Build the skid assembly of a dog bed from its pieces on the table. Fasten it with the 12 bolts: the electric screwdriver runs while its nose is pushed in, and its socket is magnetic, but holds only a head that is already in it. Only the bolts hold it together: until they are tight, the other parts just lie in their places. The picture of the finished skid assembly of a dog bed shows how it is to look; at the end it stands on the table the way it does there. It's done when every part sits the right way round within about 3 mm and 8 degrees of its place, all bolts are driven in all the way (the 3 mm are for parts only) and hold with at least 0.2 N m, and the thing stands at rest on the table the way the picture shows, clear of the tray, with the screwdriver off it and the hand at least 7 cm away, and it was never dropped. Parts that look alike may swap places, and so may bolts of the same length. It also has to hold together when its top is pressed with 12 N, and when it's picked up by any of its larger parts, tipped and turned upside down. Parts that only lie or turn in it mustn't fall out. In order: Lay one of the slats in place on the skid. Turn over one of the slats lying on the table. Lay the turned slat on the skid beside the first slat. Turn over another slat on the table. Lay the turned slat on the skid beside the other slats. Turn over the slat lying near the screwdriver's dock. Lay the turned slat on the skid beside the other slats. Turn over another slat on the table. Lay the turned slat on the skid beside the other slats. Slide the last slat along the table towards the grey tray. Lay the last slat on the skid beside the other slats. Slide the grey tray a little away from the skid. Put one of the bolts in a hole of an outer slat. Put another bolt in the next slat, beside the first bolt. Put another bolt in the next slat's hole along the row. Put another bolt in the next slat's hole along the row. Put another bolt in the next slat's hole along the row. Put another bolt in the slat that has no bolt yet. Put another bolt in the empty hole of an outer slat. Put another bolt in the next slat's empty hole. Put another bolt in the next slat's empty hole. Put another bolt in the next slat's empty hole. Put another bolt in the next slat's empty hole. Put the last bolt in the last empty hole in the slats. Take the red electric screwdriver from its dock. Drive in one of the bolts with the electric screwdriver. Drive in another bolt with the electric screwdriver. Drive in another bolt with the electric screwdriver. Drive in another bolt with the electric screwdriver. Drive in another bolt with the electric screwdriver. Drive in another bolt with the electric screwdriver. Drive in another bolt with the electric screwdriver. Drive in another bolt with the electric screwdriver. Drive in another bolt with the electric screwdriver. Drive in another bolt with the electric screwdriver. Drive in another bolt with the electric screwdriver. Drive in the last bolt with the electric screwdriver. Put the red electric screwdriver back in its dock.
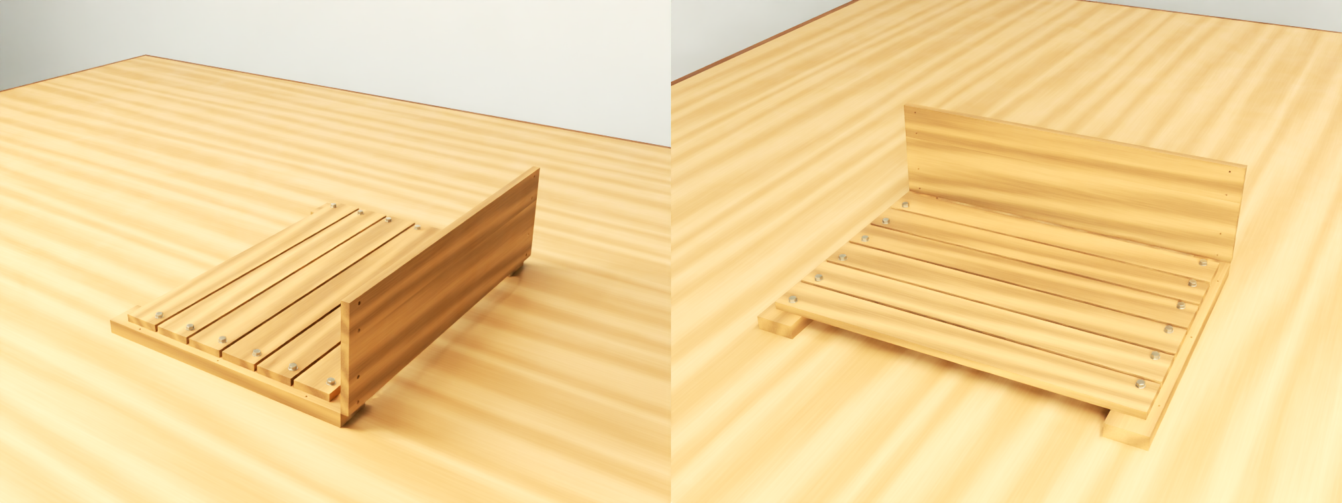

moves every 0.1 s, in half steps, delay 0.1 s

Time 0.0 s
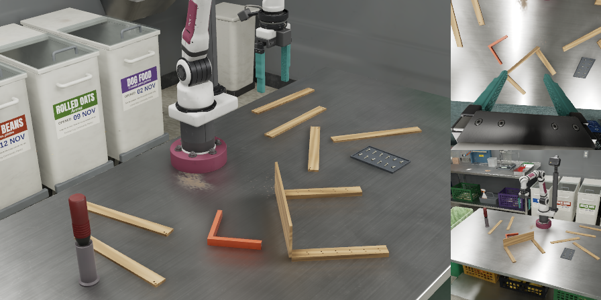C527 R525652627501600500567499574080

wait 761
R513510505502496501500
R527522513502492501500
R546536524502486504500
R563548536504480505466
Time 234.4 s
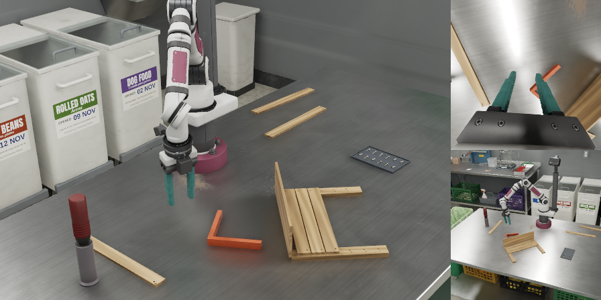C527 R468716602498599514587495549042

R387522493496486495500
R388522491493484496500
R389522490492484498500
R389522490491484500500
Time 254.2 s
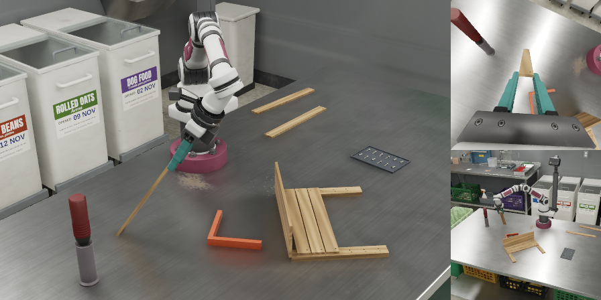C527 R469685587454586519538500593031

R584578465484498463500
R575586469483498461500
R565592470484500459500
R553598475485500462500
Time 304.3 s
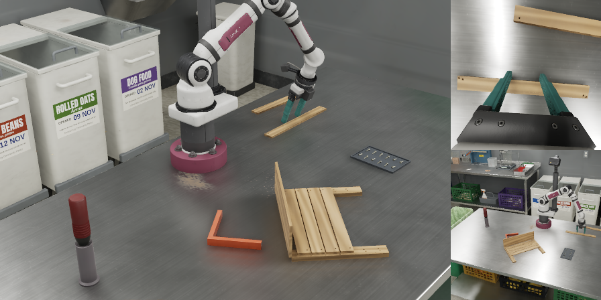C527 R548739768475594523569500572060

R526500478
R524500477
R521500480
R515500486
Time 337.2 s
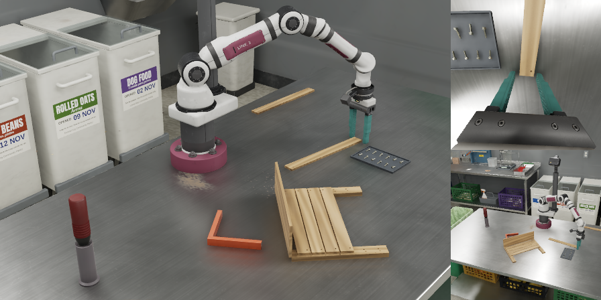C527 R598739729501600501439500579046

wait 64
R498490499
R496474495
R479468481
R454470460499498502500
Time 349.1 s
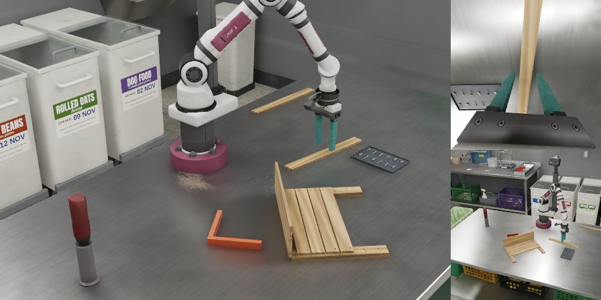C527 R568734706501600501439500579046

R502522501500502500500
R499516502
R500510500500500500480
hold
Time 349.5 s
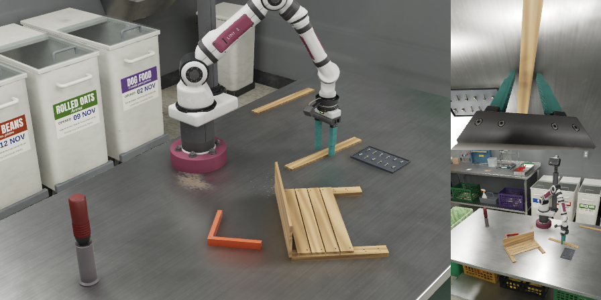C527 R568738706500600501439500580046

hold
hold
hold
hold
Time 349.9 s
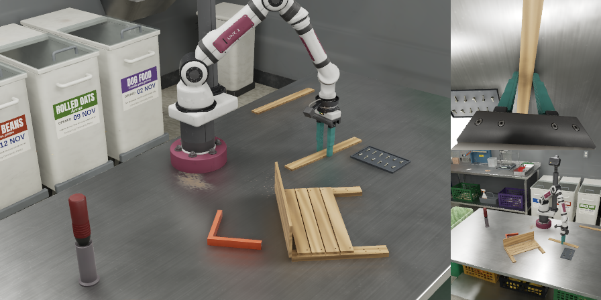C527 R568739706500600501439500579030

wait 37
R500492500
R498472499
R502460485500496500500
R506462453501486503500
R509472423502478505500
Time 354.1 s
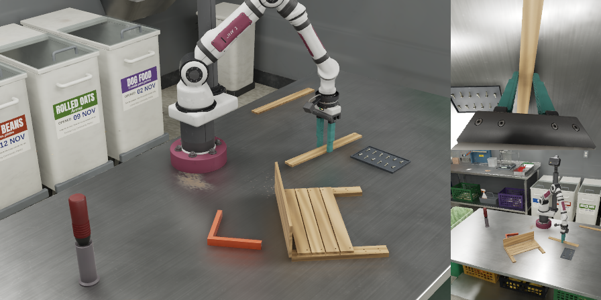C527 R568735706501600501439500579030

R510482405502472505500
R507490398501470503500
R505492397501470503500
R506490396501470503500
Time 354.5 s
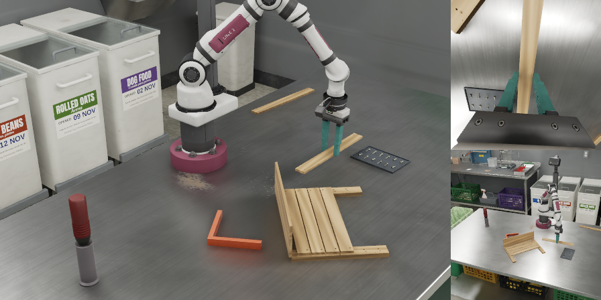C527 R570730687497600503425496566030

R507490391500468504500
R506492388500466504500
R505492386500466504500
R506490384500468504500
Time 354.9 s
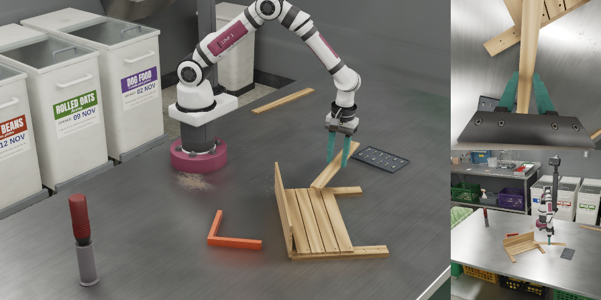C527 R571728665494600505412492546030

R507490387498468503500
R507490387498466503500
R508490385497466505500
R508492385497468505500
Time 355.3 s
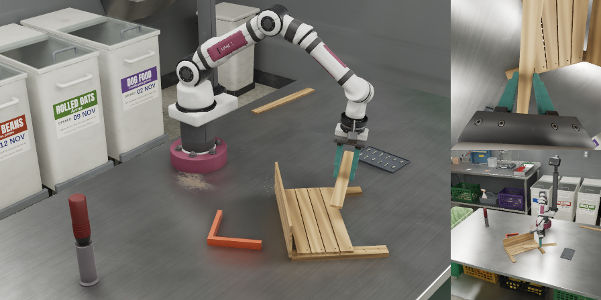C527 R572725642490599504404489524030

R503494389498470503500
R497502400498472503500
R493518420498478503500
R492532445499484502500
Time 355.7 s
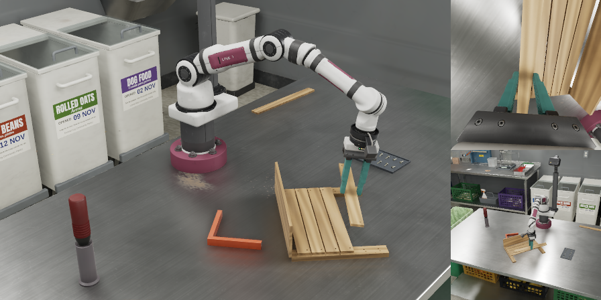C527 R572724619486599502401486503030

R493538471
R499534490
R499520497
R500506500
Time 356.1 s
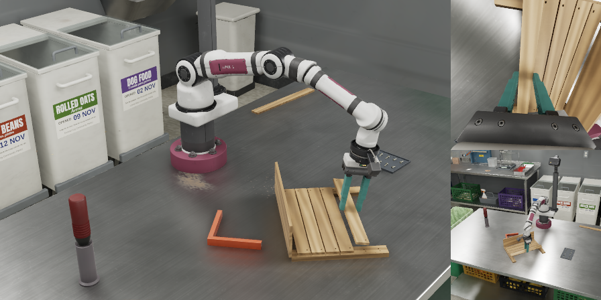C527 R571731612485599501401486496030

hold
hold
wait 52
R500502500
R499506502499500502500
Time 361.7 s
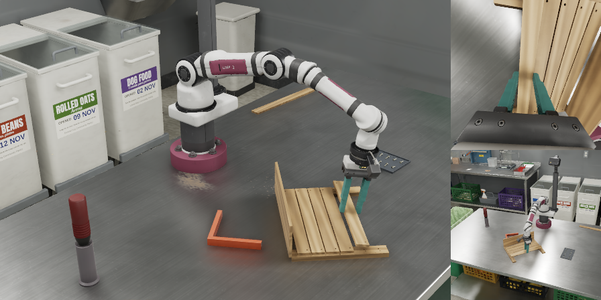C527 R571732612486599501401486496030

R499510502
R499514502
R500514500
R500512500
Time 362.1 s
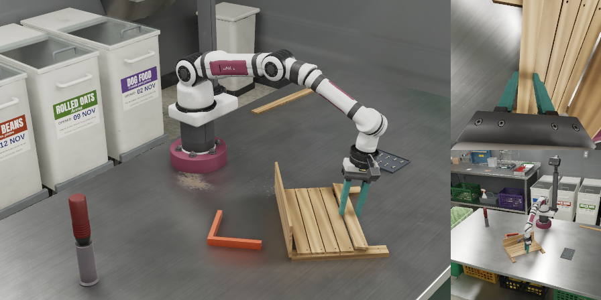C527 R571734612485599500401485496030

R500508500500500500515
R500504500500500500505
R500502500
hold
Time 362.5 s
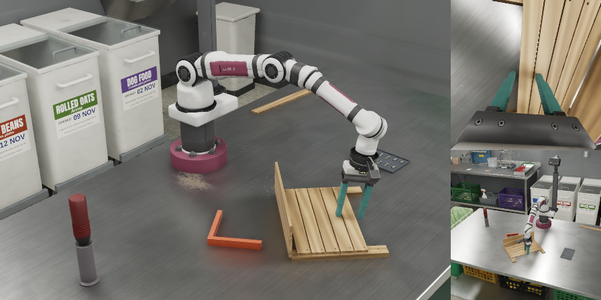C527 R571735612485599500401485496045

hold
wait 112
R502486501
R504466500500500500525
R504462521503508502500
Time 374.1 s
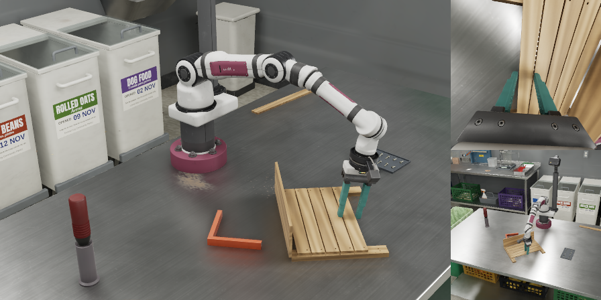C527 R571735612485599500401485496035

R501472556510522503500
R496486580515532506500
R491494589516536509500
R487496592515536511500
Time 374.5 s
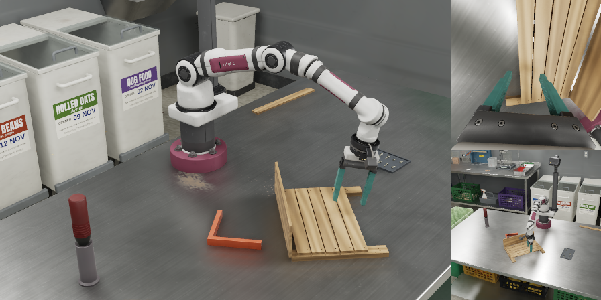C527 R571729622483598508402483508060

R485494591515536511500
R484494590515536513500
R484496592514536515500
R485496595513534517500
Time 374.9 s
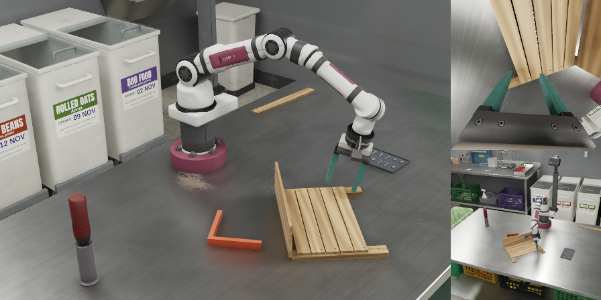C527 R569727640480596521408474530060

R485494595512534519500
R487494596511534520500
R489494600510534522500
R491494605510534522500
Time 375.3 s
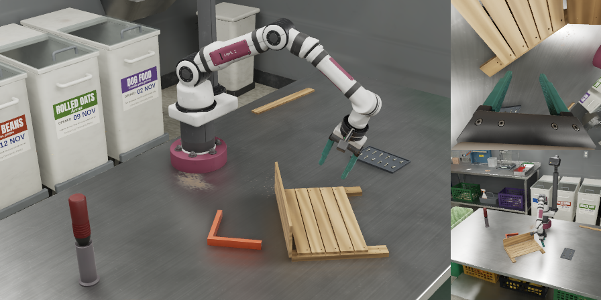C527 R566726660475591534422460549060

R492492608508532523500
R491494612507532525500
R492494615506530526500
R490494614503530527500
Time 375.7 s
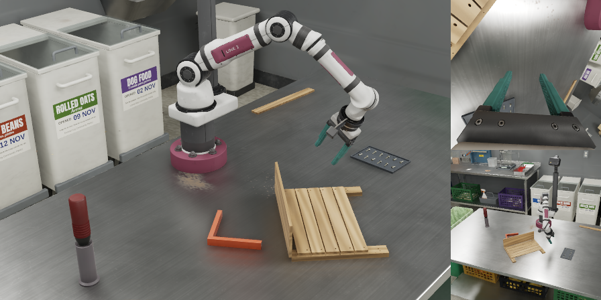C527 R565725682470584544443446563060

R489492609502528529500
R489492604502528529500
R489494597500528528500
R489494593498530529500
